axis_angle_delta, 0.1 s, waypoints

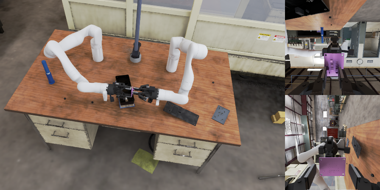R 566 39 987, -1 100 1, 1 1 -100, 72. L 560 91 998, 0 -100 0, 100 0 0, 25. Camera 1488 198 2151, -62 -4 -79, -14 99 5

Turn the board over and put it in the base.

right position: 0.1 0.5 0.0
left position: 0.1 0.0 0.0; gripper: 2.3
